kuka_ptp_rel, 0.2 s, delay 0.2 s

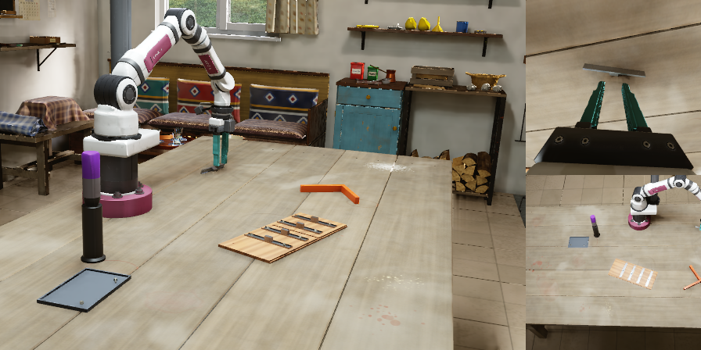R joints -77 50 85 -13 52 78, 105 457 797, 0 0 -100, 25 97 0, 32. Camera 752 -1339 1242, -26 93 -25, 96 28 4

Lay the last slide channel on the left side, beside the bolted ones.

PTP_REL {A1 -0.09, A2 0.39, A3 0.16, A4 0.19, A5 -0.64, A6 1.18}
